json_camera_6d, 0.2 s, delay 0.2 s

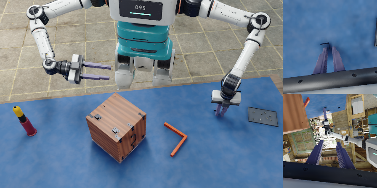R -155 -98 1138, 99 11 5, 8 -94 33, 42. L 410 102 1298, 5 59 80, 99 10 -13, 16. Base. Camera 1091, 1 -63 -78
{"right": {"position": [-0.155, -0.098, 1.138], "rotation": [-0.079, 0.328, 0.941, 0.085, -0.939, 0.334], "gripper": 0.042}, "left": {"position": [0.410, 0.102, 1.298], "rotation": [0.163, -0.798, 0.580, 0.986, 0.104, -0.133], "gripper": 0.016}, "base": [0.000, 0.000, 0.000]}

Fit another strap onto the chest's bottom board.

{"right": {"position": [-0.156, -0.098, 1.138], "rotation": [-0.079, 0.328, 0.941, 0.085, -0.939, 0.334], "gripper": 0.042}, "left": {"position": [0.410, 0.107, 1.304], "rotation": [0.162, -0.797, 0.582, 0.986, 0.104, -0.133], "gripper": 0.016}, "base": [0.000, 0.000, 0.000]}
